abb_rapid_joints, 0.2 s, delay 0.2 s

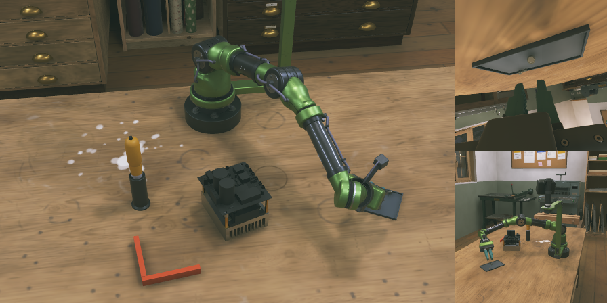R joints -30 71 -17 46 23 118 13, 419 355 57, -58 57 -59, -71 -71 1, 18. Camera 1372 -139 1070, -74 10 -66, 13 99 0
MoveAbsJ [-29.6,70.9,-16.8,46.0,23.0,118.2,13.2], vmax, fine, tool0;
g_MoveTo 17.7;

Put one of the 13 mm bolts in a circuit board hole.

MoveAbsJ [-29.0,72.8,-16.3,44.3,23.1,118.7,12.9], vmax, fine, tool0;
